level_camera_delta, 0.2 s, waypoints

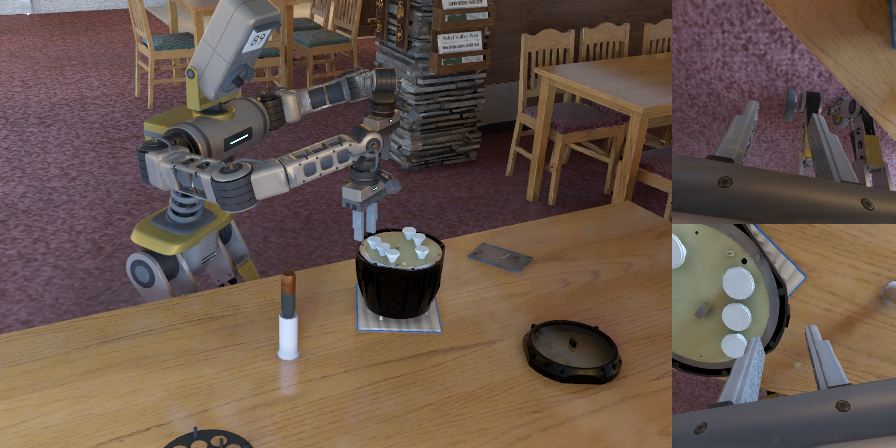R 81 761 1538, 3 100 -1, -58 1 -82, 39. L 133 735 1924, -1 100 0, -56 0 -83, 46. Base. Camera 991, 1 44 90, 100 -2 0

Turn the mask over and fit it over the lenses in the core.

R484502450497506498500 L500500500501502499500 B501500500
